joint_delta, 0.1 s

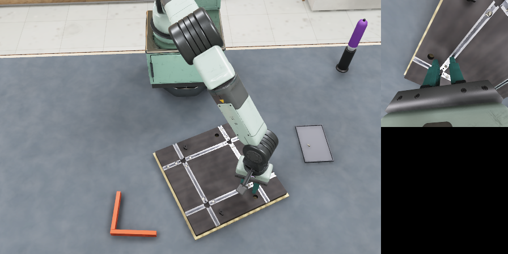R joints -5 65 27 90 -45 36 -102, 488 175 34, 0 0 -100, -38 -93 0, 25. Camera 1001 -31 1071, -58 3 -81, 5 100 0

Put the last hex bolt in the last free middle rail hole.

R500485505514497502493502
